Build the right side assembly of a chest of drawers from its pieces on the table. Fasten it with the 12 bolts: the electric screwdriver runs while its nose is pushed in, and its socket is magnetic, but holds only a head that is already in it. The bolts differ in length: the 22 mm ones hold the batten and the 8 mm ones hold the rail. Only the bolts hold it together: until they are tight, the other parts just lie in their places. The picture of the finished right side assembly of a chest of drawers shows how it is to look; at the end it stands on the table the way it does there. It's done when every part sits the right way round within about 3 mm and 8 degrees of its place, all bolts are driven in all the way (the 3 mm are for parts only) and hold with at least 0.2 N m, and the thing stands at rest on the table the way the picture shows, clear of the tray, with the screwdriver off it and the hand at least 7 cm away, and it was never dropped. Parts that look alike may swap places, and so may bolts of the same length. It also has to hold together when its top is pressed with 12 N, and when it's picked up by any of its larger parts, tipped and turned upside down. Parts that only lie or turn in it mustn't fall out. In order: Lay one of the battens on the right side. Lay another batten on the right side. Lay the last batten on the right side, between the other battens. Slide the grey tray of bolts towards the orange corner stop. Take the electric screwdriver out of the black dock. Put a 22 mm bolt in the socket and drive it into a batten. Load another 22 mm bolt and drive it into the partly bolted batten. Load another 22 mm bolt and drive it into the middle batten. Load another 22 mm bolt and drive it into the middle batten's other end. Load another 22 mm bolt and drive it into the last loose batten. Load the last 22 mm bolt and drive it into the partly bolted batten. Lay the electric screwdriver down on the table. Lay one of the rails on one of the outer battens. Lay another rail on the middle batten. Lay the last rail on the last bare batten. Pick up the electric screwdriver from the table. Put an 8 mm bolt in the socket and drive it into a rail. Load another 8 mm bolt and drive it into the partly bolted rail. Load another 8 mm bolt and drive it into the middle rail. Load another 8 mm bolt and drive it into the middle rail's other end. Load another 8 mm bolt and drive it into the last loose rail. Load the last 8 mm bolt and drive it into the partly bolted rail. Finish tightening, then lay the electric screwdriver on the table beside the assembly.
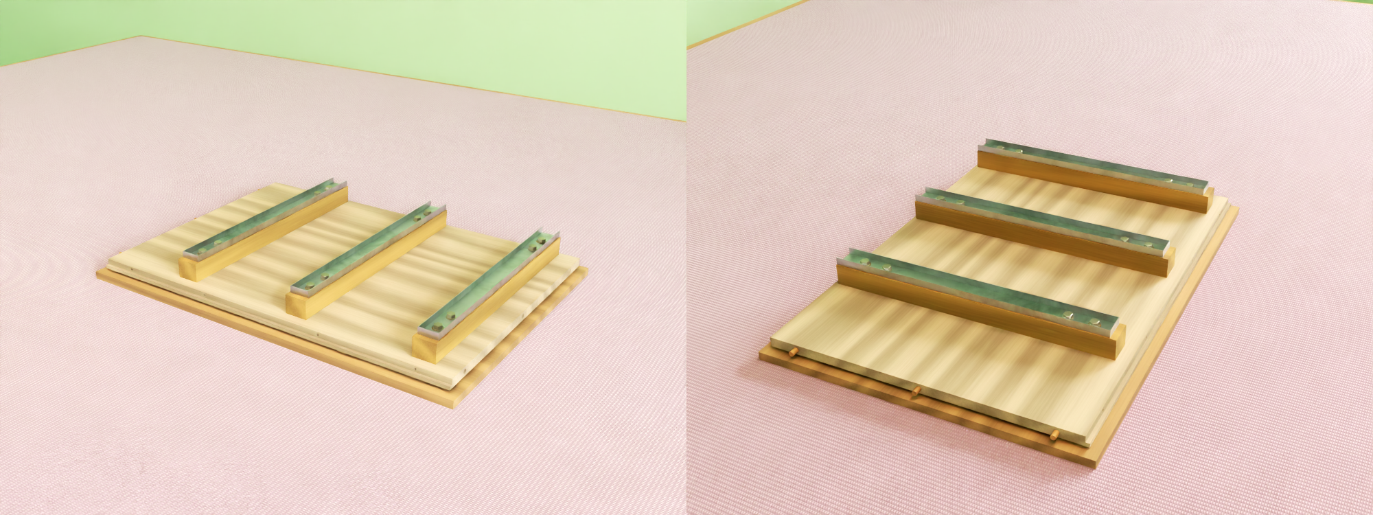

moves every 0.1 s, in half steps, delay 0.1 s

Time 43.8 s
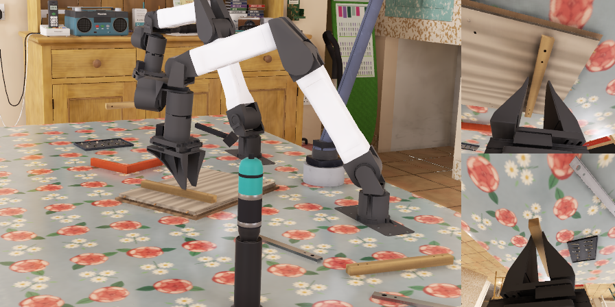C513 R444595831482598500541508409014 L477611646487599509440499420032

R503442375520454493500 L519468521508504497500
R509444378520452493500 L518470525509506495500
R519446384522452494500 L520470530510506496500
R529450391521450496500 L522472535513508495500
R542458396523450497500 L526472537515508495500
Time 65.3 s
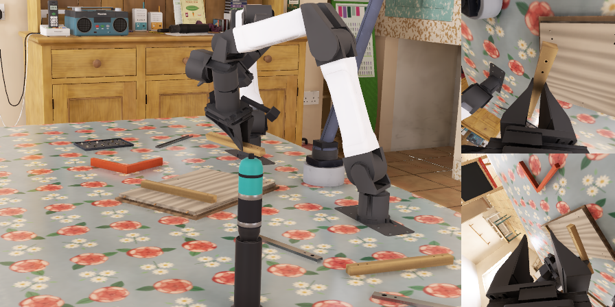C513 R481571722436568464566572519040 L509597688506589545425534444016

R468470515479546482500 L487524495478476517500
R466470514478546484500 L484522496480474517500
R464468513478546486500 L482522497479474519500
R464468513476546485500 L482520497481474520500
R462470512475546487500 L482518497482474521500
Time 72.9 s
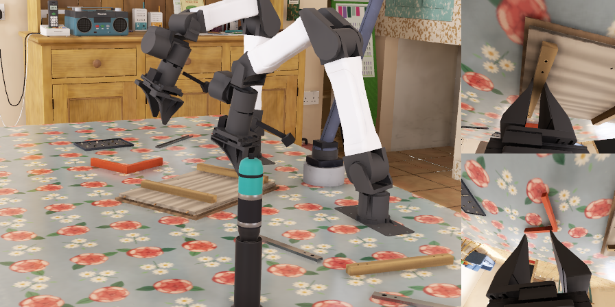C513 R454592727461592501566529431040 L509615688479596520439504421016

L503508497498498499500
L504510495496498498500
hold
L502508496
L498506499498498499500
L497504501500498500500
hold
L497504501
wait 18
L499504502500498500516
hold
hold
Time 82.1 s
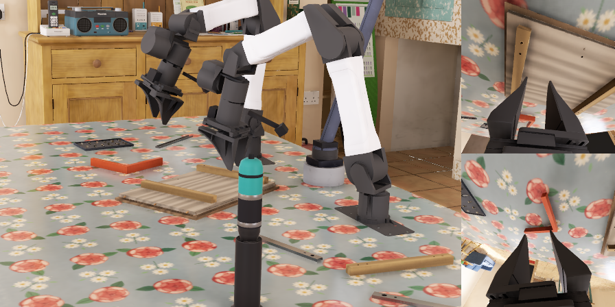C513 R454592727461592501566529431040 L502607677477596519447504415037

L460496370497486497500
L471494368499488497500
L485494367499488497505
L494494367499488497500
L502494368500486500504
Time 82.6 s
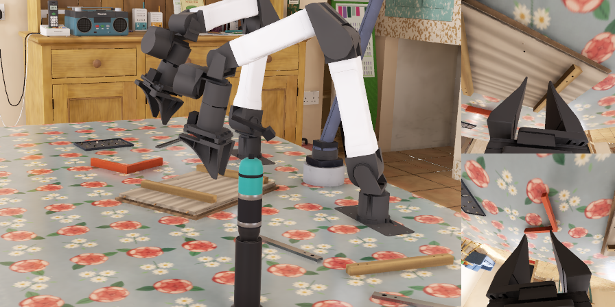C513 R454592727461592501566529431040 L493606652476596513460503409037

L508494369500486500500
L515496367500486500500
L521500368500486500500
L530502369500486500503
L537502372500486500500
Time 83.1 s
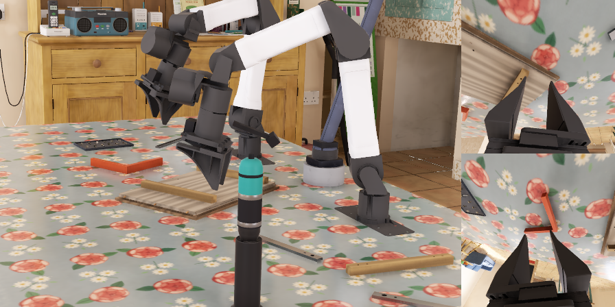C513 R454592727461592501566529431040 L493606625474596509474502403041

L542500375501486503500
L551498376501486503500
L561498376501484503503
L572500383501484503500
L583502392499484502500
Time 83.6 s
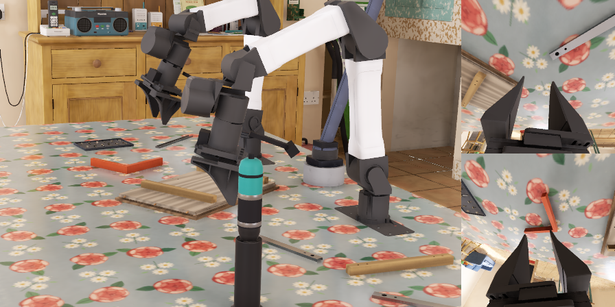C513 R454592727461592501566529431040 L501606599473596504490501401047

L592504400499484502500
L601506406498484504504
L607506411498484504500
L611506419498482506500
L611504428498482506500
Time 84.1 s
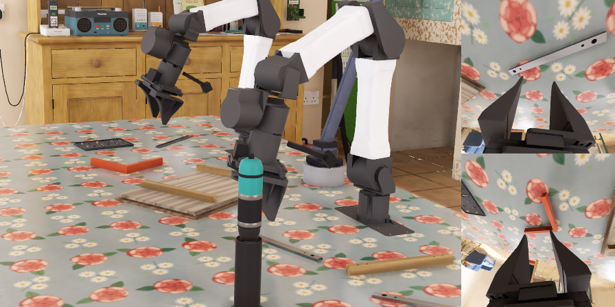C513 R454592727461592501566529431040 L519607578472596498507500400051

L613504439495482507503
L615506449495482507500
L619508459495480507500
L622508469493480506500
L624508479491478505505
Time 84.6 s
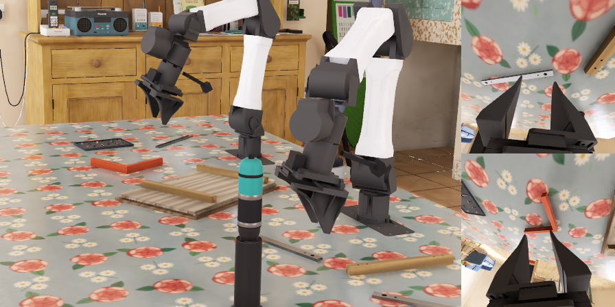C513 R454592727461592501566529431040 L543608565471595491526499404054

L627510487491478505500
L622512495490480504500
L608512502490482504500
L586508508490488502500
L556506506492494503500
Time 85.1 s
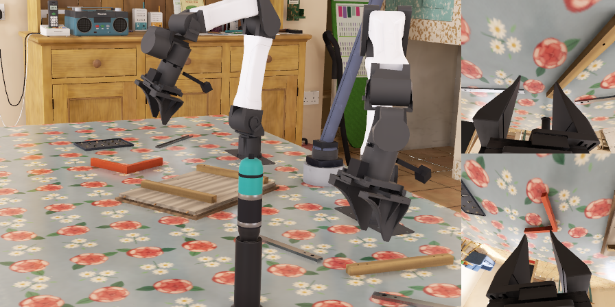C513 R454592727461592501566529431040 L568610562472594482546496411059

L531504504495500502504
L511502500
L501500498497504503497
hold
hold
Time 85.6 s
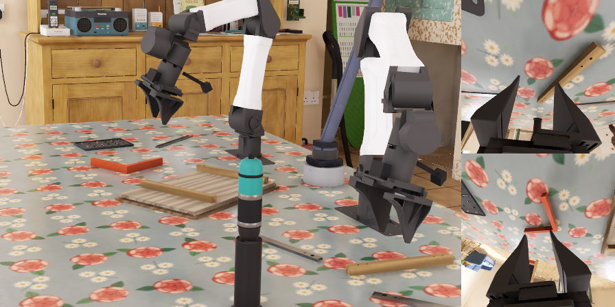C513 R454592727461592501566529431040 L576611564473594478550494413060

L496500498497504501500
hold
hold
L499500497
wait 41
L499500497497502501497
L503500493501504498500
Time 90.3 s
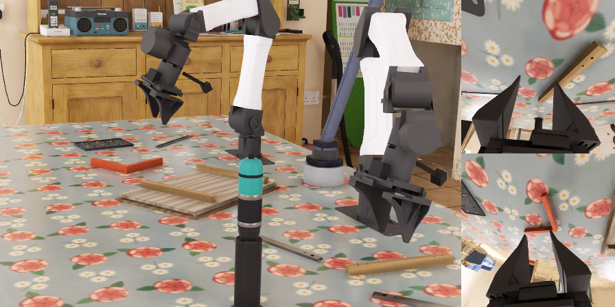C513 R454592727461592501566529431040 L576611564472593478549494413060

L508502486503508493491
L520504474506514485500
L532506461508520475493
L542510453511526470500
L544514447512530466500
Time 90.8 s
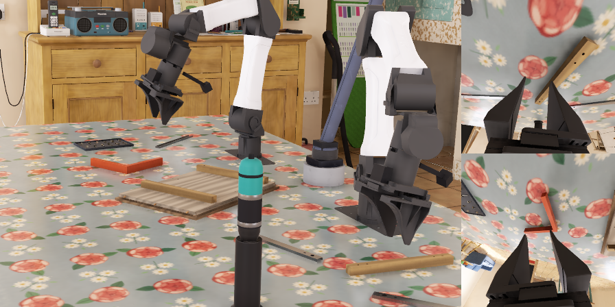C513 R454592727461592501566529431040 L577611559476595482545494411042

L543520451511528468500
L536528461509524473500
L527532477506518481500
L521530487501510487503
L515524489
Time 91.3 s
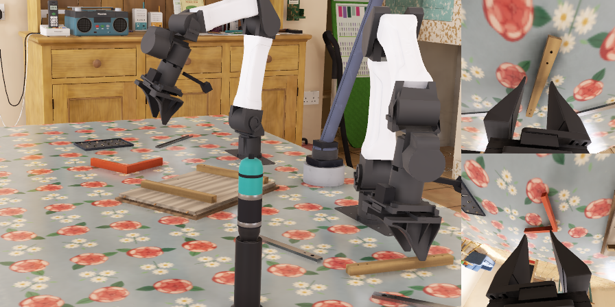C513 R454592727461592501566529431040 L583616552489599491532495405042

L510520491498504495496
hold
hold
hold
L503502497
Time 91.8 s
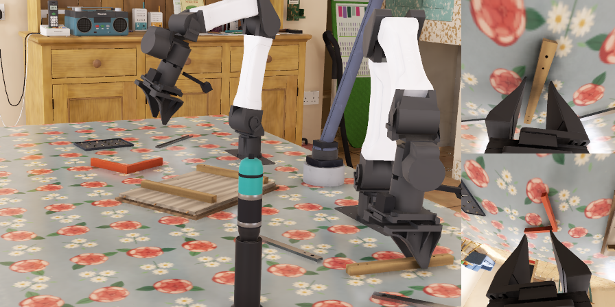C513 R454592727461592501566529431040 L584619551490599490530494405040

hold
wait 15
L503502499499502497460
hold
hold
hold
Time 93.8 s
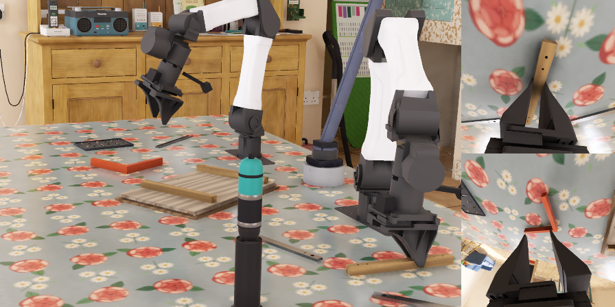C513 R454592727461592501566529431040 L584619551491599490530493405016

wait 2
R499502497498504499500 L503494497
R497500501498506499500 L501484498
R491500505497510497503 L495468496
R485498509497514497500 L486450496500502500500
R478498510495520496494 L465446496502506501500
R476498511493526495500 L436456497506510501500
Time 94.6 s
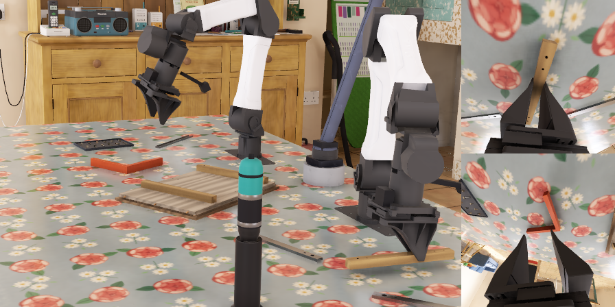C513 R452592728461592502563529428043 L583614549491599488529491405016

R471498512493530495497 L408470498508514501500
R470498513492534494500 L384482496509516499500
R470500515492536494500 L374490501508516501500
R468502519492536494500 L365492506506516501500
R467504521492536494497 L366496515504514500500
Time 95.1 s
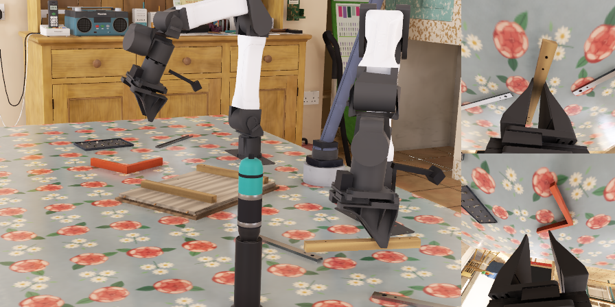C513 R445591731463593506549525417035 L563609547488599491515493401016

R466504523492536494500 L365498525504514500500
R468504525492536494500 L370500536504514500500
R469502526492536494500 L372498546504514500500
R469502528491536496497 L377496554503514499500
R468502530491538496500 L383496561503514499500
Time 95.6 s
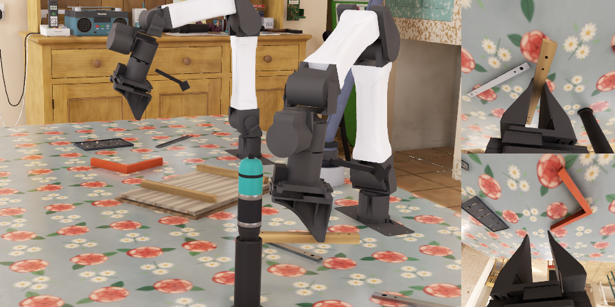C513 R438591736467594510530521407030 L536609552486599495499495400016

R467504532491538496500 L390498570503514497500
R467506532491538496500 L394498581503514497500
R470506531491536496497 L401498590503512497500
R471508531491536496500 L404496598503512497500
R473508532491536496500 L409498602503512499500
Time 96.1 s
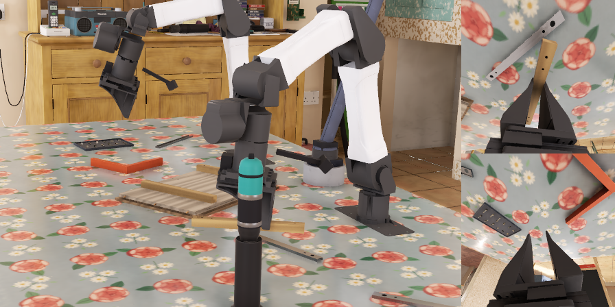C513 R431592743470594513509517402026 L514608567485599498484496401016

R474508535491538496500 L409500607503512499500
R475508537491538496497 L415500612501512498500
R473510538491538496507 L422498617501512498500
R474510541491538496500 L434496620501512498500
R474512541491536496500 L448498623502512496500
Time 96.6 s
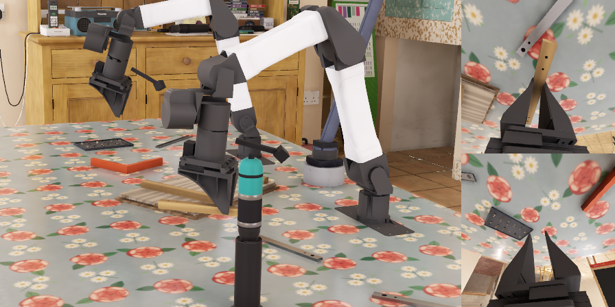C513 R425593751474595516487512402023 L496608589485599502470497405016

R476512542491536496500 L459502628502512496500
R476512542490536498500 L469504635502512496500
R477512544490536498496 L477502636502512496500
R476512546490538498500 L481498636503510499500
R478512547490538498500 L487494633503510499500
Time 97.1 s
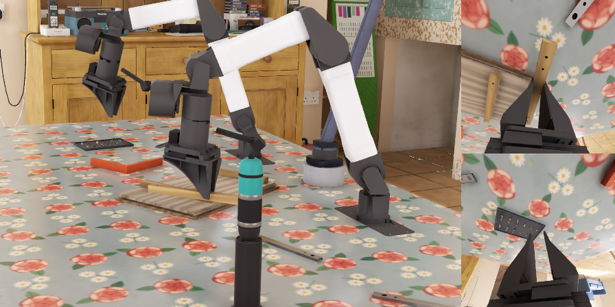C513 R419595760478596517466508406019 L488608615486599505457499410016

R481514549490538498500 L491494633501510498500
R485514550492538499497 L497496634501510498500
R485514550493536497500 L506498633502510496500
R484514552492536499500 L515498633502510496500
R483514556492538499500 L522498633502510496500
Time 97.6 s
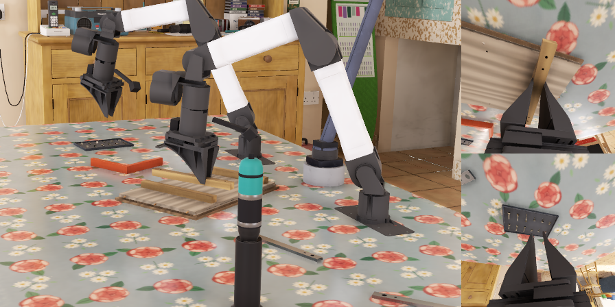C513 R415597771482597518446505416016 L486607642486599509447500415016

R485514555490536498500 L527504625499510497500
R488514549492534499500 L530514608501508498500
R492514540492528499497 L527526579
R498512530494524498500 L519532554
R498508519494518498500 L508534532499496502500
